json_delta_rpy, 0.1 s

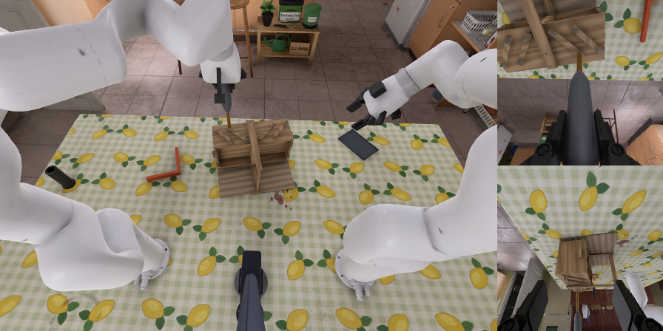R 480 -326 254, 0 57 -82, -100 -1 0, 75. L 486 99 360, 35 1 -94, -3 100 0, 32. Camera -89 3 796, 55 2 -83, 4 -100 0

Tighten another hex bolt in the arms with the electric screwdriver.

{"left": {"position": {"x": 0.3, "y": -0.1, "z": -1.4}, "grip": 0.01}}
